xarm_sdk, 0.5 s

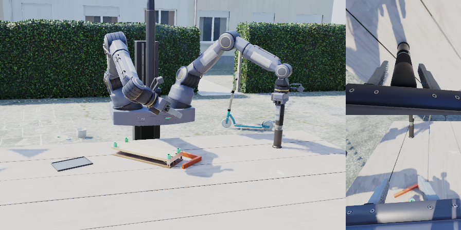R 550 -2 210, -22 82 -53, 97 25 0, 60. L 484 547 157, 0 0 -100, 68 -73 0, 62. Base. Camera 1901 -369 538, -94 25 -23, 25 97 2
right.set_servo_cartesian([549.8, -2.5, 209.5, 180.0, -58.1, 104.7])
right.set_gripper_position(463)
left.set_servo_cartesian([483.6, 546.9, 156.9, -180.0, -0.1, 42.9])
left.set_gripper_position(477)
base.move(0.0, 0.0, 0.0)

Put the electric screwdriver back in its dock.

right.set_servo_cartesian([549.9, -2.4, 209.5, 180.1, -58.1, 104.6])
left.set_servo_cartesian([482.7, 547.0, 190.4, -180.0, -0.2, 42.9])
base.move(0.0, 0.1, 0.0)
